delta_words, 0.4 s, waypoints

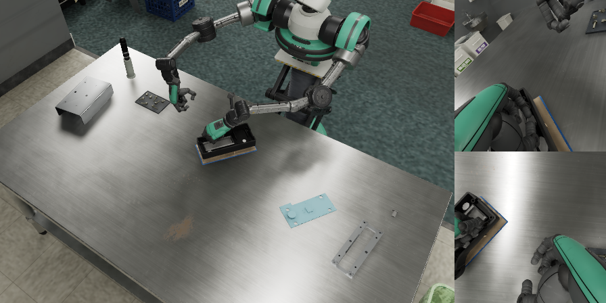R -160 1204 1258, 73 65 20, -56 74 -39, 16, tips 18 25 106, 17 68 107, 6 44 74, -10 40 66, -21 39 60. L -66 1295 1136, -7 99 16, 97 3 25, 0, tips 17 -36 105, 18 -58 107, 7 -43 68, -10 -41 60, -21 -40 55. Base. Camera 1349, 0 77 63, 100 1 0

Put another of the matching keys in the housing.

R away 1 tipaway 0t500500500m500500500l500500499 L left 1 down 3 tipaway 0 open 1t500499500i500501499m500500500r500501501l501501501 B501500500
